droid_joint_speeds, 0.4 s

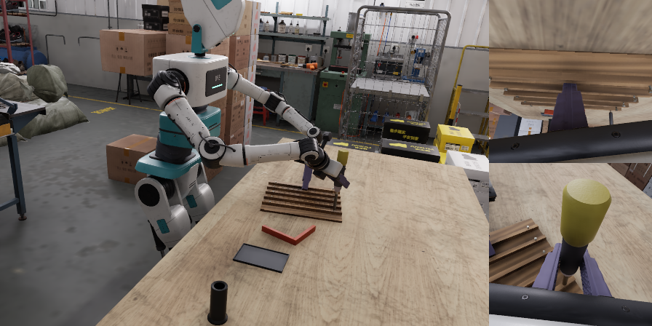R joints 53 23 -41 63 -100 58 -45, 680 -81 133, 42 68 -60, 85 -52 0, 30. L joints 59 35 -80 71 117 -49 121, 532 53 27, 6 -74 -66, 96 23 -17, 0. Torso joints 354. Base. Camera 757 -1478 678, -29 89 -35, 94 33 7

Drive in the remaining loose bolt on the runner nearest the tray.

[0.00, 0.00, 0.00, -0.02, 0.01, -0.01, -0.02, 1.00, 0.00, 0.00, 0.00, 0.00, 0.00, 0.00, 0.00, 1.00, 0.000, 0.000, 0.000, 0.000]
